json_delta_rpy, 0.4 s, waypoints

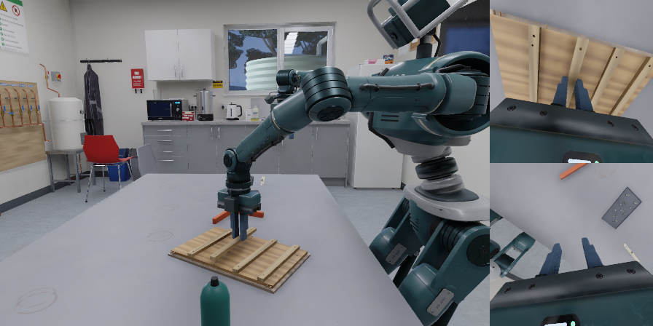R 388 -252 278, 0 0 -100, 82 -57 0, 40. L 534 137 49, -1 1 -100, -87 50 1, 15. Base. Camera 464 944 404, 6 -98 -19, -100 -6 -1

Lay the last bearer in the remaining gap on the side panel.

{"right": {"position": {"x": 0.3, "y": -0.1, "z": 0.4}, "rotation": {"roll": 0.5, "pitch": -0.2, "yaw": 0.0}}, "left": {"position": {"x": 0.9, "y": -0.4, "z": -13.9}, "rotation": {"roll": 0.1, "pitch": -0.1, "yaw": 0.2}, "grip": 0.00}, "base": {"forward": -0.2, "left": 0.1, "turn_left": 0.0}}
